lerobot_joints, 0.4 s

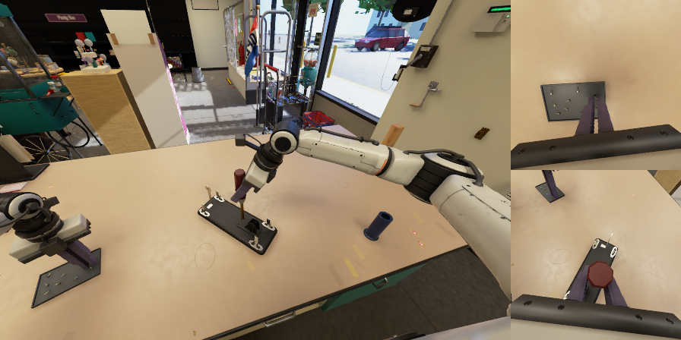R joints 74 38 -75 99 80 -67 -2, 531 -58 160, 24 44 -87, 87 -49 0, 30. L joints 54 54 -59 73 -108 87 39, 496 423 17, -5 -2 -100, 42 -91 -1, 8. Torso joints 353. Base. Head -14 40. Camera 153 -21 572, 75 -19 -64, -25 -97 0
{"right_j1.pos": 74.2, "right_j2.pos": 38.1, "right_j3.pos": -75.2, "right_j4.pos": 99.2, "right_j5.pos": 79.8, "right_j6.pos": -66.7, "right_j7.pos": -2.2, "right_grip.pos": 24, "left_j1.pos": 54.2, "left_j2.pos": 53.9, "left_j3.pos": -59.3, "left_j4.pos": 72.6, "left_j5.pos": -107.8, "left_j6.pos": 87.2, "left_j7.pos": 38.8, "left_grip.pos": 6, "t1.pos": 352.6, "forward.pos": 0.0, "left.pos": 0.0, "turn_left.pos": 0.0, "pan.pos": -14.3, "tilt.pos": 39.7}

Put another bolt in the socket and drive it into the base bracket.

{"right_j1.pos": 74.2, "right_j2.pos": 38.2, "right_j3.pos": -75.2, "right_j4.pos": 99.5, "right_j5.pos": 79.8, "right_j6.pos": -66.7, "right_j7.pos": -2.0, "right_grip.pos": 0, "left_j1.pos": 53.9, "left_j2.pos": 53.7, "left_j3.pos": -59.4, "left_j4.pos": 72.5, "left_j5.pos": -107.9, "left_j6.pos": 86.8, "left_j7.pos": 38.8, "left_grip.pos": 7, "t1.pos": 352.7, "forward.pos": 0.0, "left.pos": 0.0, "turn_left.pos": 0.0, "pan.pos": -14.3, "tilt.pos": 39.7}
